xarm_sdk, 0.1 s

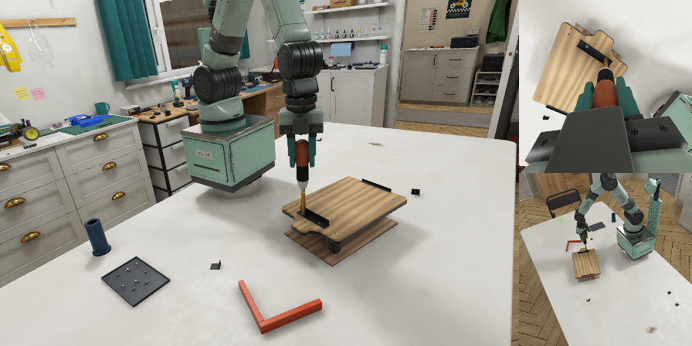R 373 -166 232, 0 0 -100, -89 -46 0, 34. Camera 717 -763 517, -57 71 -41, 80 59 -8
arm.set_servo_cartesian([373.4, -165.6, 231.7, 179.9, -0.2, -62.4])
arm.set_gripper_position(310)

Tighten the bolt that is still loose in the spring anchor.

arm.set_servo_cartesian([372.4, -166.1, 234.1, 179.8, -0.1, -62.4])
arm.set_gripper_position(3)
